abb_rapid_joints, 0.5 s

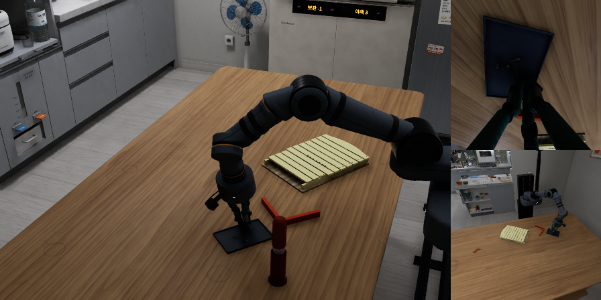R joints -17 -2 59 75 -33 65 87, 622 116 18, -7 -25 -97, 97 23 -13, 10. Torso joints 704. Base. Camera 192 1249 945, 34 -80 -49, -92 -39 -2
MoveAbsJ [-16.6,-1.9,58.8,75.2,-32.8,65.0,86.6], vmax, fine, tool0;
g_MoveTo 9.7;
Set_torso [704.1];
Set_base [0.0,0.0,0.0];

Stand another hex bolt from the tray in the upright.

MoveAbsJ [-14.7,-1.8,51.7,81.0,-32.7,64.8,80.8], vmax, fine, tool0;
g_MoveTo 8.7;
Set_base [0.0,0.2,0.0];
